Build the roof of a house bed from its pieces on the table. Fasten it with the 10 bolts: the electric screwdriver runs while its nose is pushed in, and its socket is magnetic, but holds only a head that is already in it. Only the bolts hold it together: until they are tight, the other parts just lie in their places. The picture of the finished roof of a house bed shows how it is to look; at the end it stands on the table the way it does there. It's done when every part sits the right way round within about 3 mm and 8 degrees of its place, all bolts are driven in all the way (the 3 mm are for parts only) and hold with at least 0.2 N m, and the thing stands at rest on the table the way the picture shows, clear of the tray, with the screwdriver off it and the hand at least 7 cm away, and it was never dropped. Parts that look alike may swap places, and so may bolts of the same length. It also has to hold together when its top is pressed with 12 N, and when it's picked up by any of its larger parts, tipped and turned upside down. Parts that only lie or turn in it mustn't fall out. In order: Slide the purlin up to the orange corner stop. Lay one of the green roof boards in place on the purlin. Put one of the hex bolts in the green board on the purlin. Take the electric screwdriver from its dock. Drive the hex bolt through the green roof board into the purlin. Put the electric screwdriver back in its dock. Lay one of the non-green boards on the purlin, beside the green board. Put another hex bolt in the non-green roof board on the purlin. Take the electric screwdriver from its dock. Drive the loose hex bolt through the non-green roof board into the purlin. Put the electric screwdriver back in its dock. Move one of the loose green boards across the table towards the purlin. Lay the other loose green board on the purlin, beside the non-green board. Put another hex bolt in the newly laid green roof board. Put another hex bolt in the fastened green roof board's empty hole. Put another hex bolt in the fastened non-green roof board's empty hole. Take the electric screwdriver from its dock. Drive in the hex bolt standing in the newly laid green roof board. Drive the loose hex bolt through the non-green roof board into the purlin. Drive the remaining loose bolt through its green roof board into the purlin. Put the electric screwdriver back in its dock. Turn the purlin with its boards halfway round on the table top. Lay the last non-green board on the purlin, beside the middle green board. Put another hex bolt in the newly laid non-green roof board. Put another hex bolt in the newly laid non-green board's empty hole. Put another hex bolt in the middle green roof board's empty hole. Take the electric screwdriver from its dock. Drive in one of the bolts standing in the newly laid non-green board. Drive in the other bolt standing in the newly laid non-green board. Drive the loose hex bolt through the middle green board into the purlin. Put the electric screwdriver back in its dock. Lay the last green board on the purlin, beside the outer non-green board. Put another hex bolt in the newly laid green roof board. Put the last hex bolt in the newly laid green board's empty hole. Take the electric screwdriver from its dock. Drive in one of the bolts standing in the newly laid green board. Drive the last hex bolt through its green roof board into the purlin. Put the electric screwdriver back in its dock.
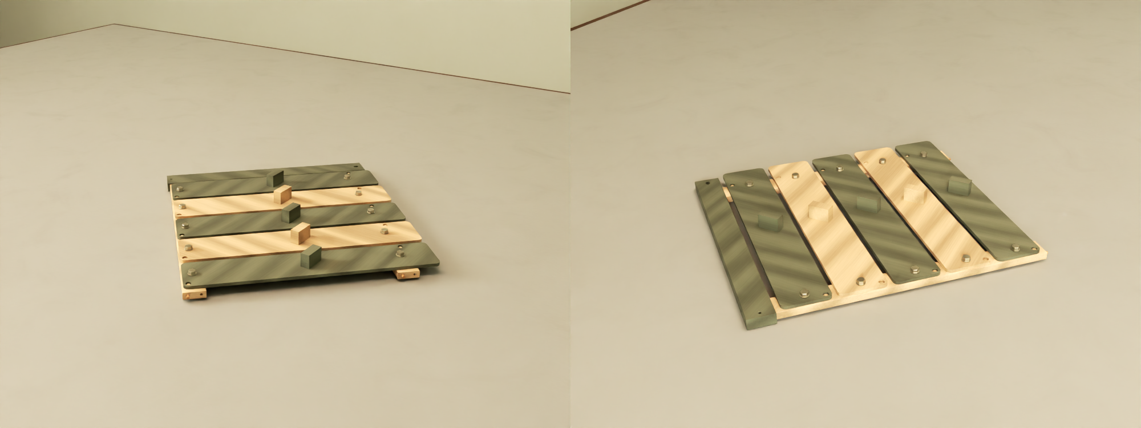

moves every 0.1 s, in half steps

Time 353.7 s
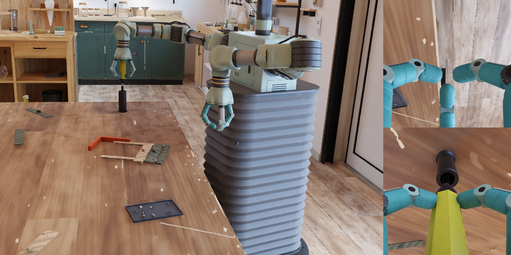C517 R417614827499600494518494402025t500480632i517510632m482510632e487559841 L525616623499600500579501561015t500516633i513493633m486492633e583545585

R505416502
R503418501
R507426491500494500500
R514440475500486500500
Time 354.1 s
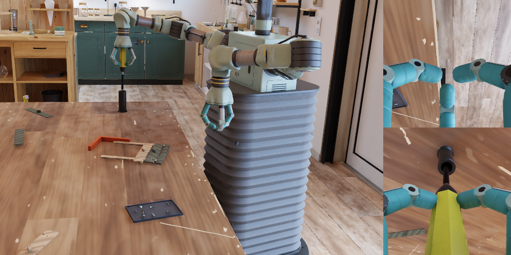C517 R417599827499600494518494402025t500480632i517510632m482510632e486554840 L525616623500600500579501561015t500516633i513493633m486492633e583545585

R525462449501472502500
R533484425501460504500
R540498405502450506500m515493490
R543506392502444506500
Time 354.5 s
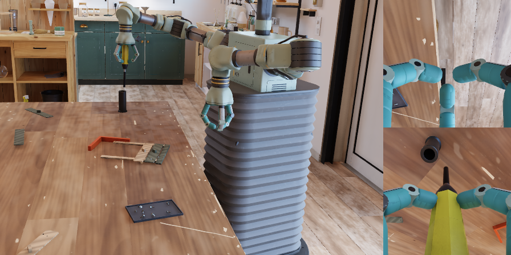C517 R422595815498600495541496409025t500480632i517510632m482510632e487553841 L525616623500600500579501561015t500516633i513493633m486492633e583545585

R544508388504442505500t500509495
R544508388504442505500e486490486
R542510389504442505500m514492490
R541512391502442506500
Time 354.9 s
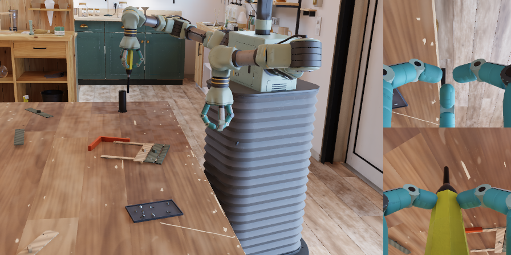C517 R430598794497600497572501431025t500480632i518510632m482511632e485552839 L525616623500600500579501561015t500516633i513493633m486492633e583545585

R541512391502442506500
R543510392502442506500
R545508392504442505500i486493491
R545508392503442503500e457478446
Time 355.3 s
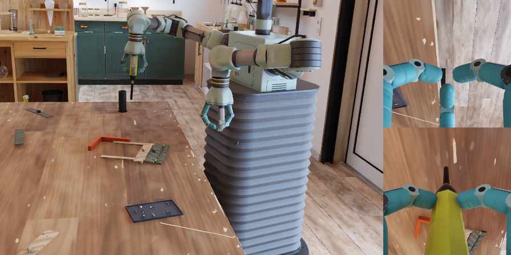C517 R437601774494600498593505463025t500480632i517510632m482511632e479551833 L525616623500600500579500561015t500516633i513493633m486492633e583545585

R543508392505442502500
R543510391506442504500
R543514391506440504500
R543514391504440505500
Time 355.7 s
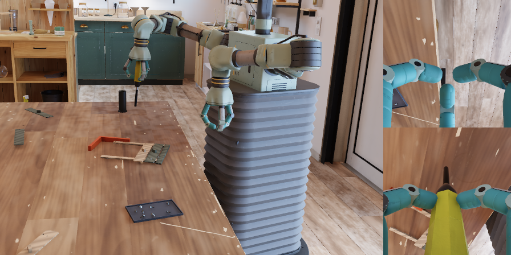C517 R445604753492600500600508501025t500480632i517510633m482511632e470547820 L525616623500600500579501561015t500516633i513493633m486492633e583545585

R543512392505442502500
R544510394505442502500
R544508394506442504500i487493491
R543508392506442504500e469482390
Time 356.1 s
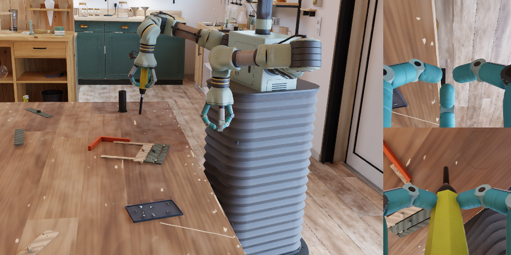C517 R452607733490600501592509538024t500480632i517510633m482511632e462544802 L525616622500600500579500561015t500516633i513493633m486492633e583545585

R541508391508442503500
R542508393508442503500
R543510392507442502500
R545512392507442502500
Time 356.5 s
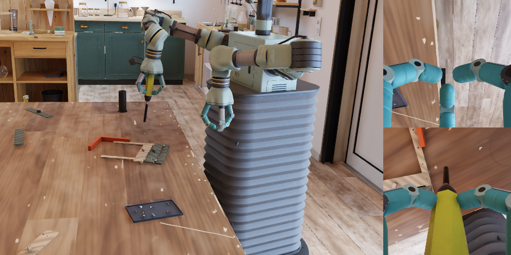C517 R459609715488599502574508567024t500480632i517510633m482511632e458541780 L525616622499600500579501561015t500516633i513493633m486492633e583545585

R545510390507442502500
R543508392508444503500
R542510395510444503500
R545512396510442503500
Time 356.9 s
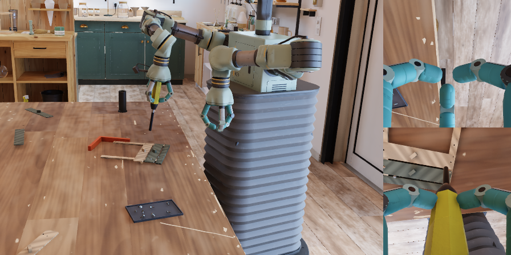C517 R467612691486599503540503592024t500480632i517510633m482511632e460540756 L525616622499600500579500561015t500516633i513493633m486492633e583545585

R545512396509442501500
R543510397509442501500
R538508401509446501500
R534508411507452502500
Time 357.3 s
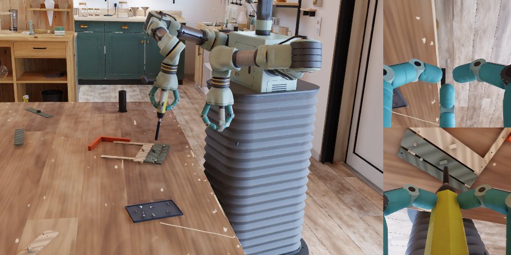C517 R475615671484599505503496600024t500480632i517510633m482511632e467540734 L525616622499600500579500561015t500516633i513493633m486492633e583545585

R527504431504462500500
R519502456503474501500
R511498478
R505496496500494500500
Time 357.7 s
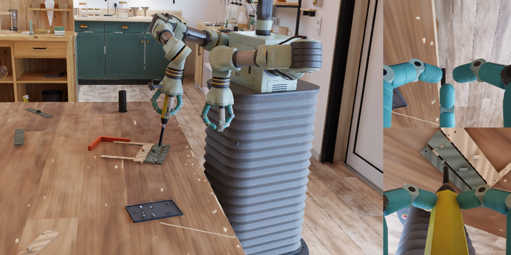C517 R479616660483598505484493598024t500480632i517510633m482511632e472541724 L525616622499600500579500561015t500516633i513493633m486492633e583545585

hold
R501496504
hold
R503496501
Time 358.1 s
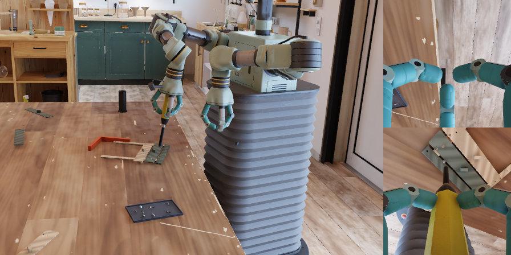C517 R479616660483598504483493598024t500480632i517510633m482511632e472541724 L525616622499600500579500561015t500516633i513493633m486492633e583545585

hold
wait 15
Ri488492492
hold
hold
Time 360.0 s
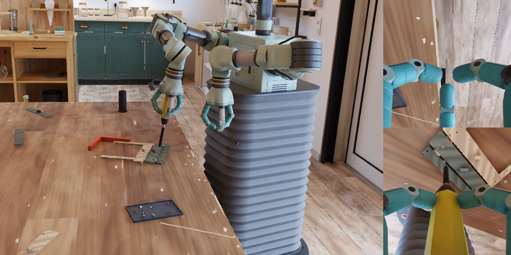C517 R479616660483598504483493598024t500480632i517510633m483511632e472541724 L525616622499600500579500561015t500516633i513493633m486492633e583545585

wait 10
Rt500508495
hold
hold
hold
hold
hold
hold
R501498504
R500504504
R499512503499500503500
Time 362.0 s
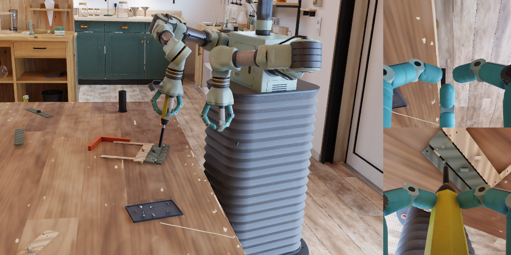C517 R479617660483598504483493598024t500480632i517510633m483511632e472541724 L525616622499600500579500561015t500516633i513493633m486492633e583545585

R501518502
R503522503499500503500
R501520504
R501514502
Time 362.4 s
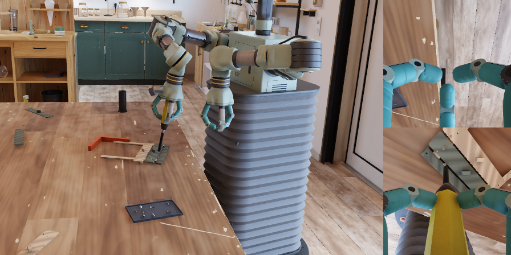C517 R479621660481598504483493598024t500480632i517510633m483511632e472544723 L525616622499600500579500561015t500516633i513493633m486492633e583545585

R501506502498500501500
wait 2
R501496502
hold
Rm513491490
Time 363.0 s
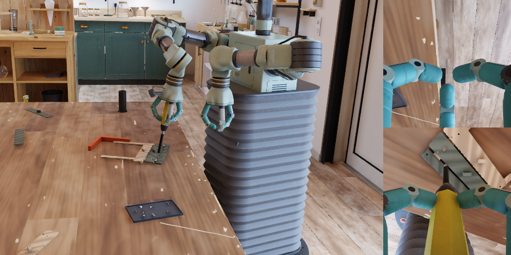C517 R478622659481598503483494598024t500480632i517510633m483511632e472545723 L525616622499600500579500561015t500516633i513493633m486492633e583545585

hold
Ri488493492
Rt500509495
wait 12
Ri488492492
hold
hold
hold
Rm514492490
hold
hold
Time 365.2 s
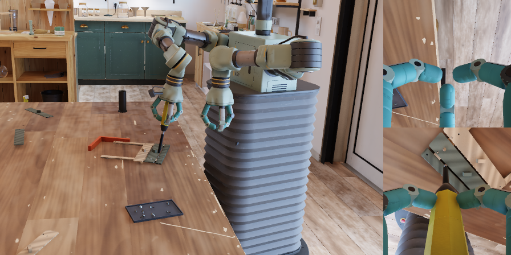C517 R478622659481598503483493598024t500479632i517510633m482510632e472545723 L525616622499600500579500561015t500516633i513493633m486492633e583545585

hold
Ri489492492
hold
Rm513492490
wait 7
R501498504
R499504503
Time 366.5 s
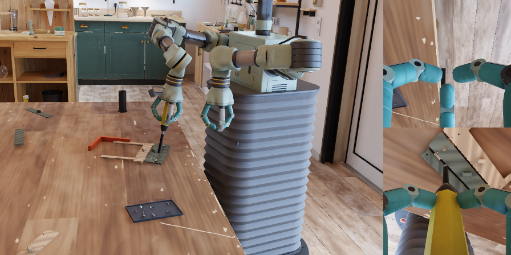C517 R478622659481598503483494598024t500479632i517510633m482510632e472545723 L525616622499600500579500561015t500516633i513493633m486492633e583545585

R499508503
R498510501
R498508501
R499506503
